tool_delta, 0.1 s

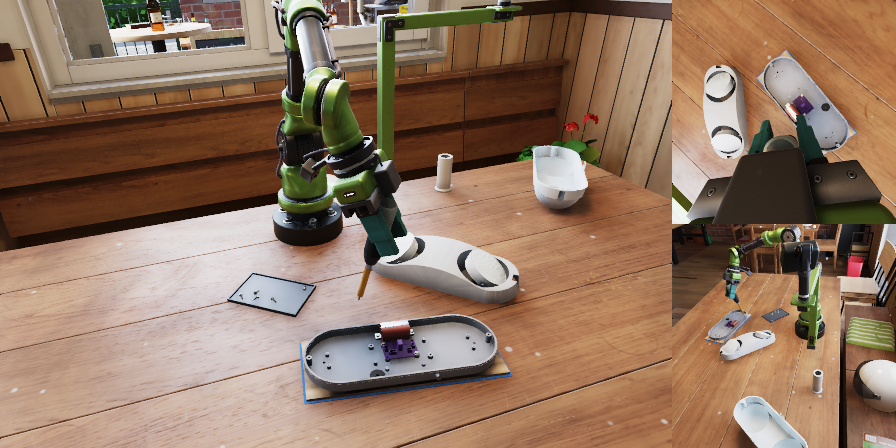R 66 349 579, 39 92 -4, -38 12 -92, 35. Camera 556, -2 49 87, 100 5 0

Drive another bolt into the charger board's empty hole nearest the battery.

R527502501492517501465
